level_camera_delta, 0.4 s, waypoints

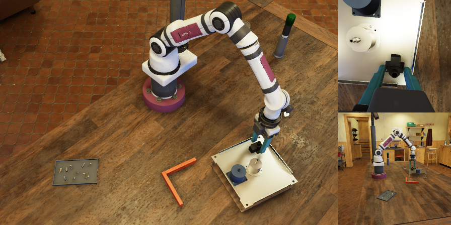R 327 1049 668, -1 100 0, -44 0 90, 39. Camera 1880, 1 79 61, 100 -2 0

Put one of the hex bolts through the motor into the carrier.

R475480495500486505500
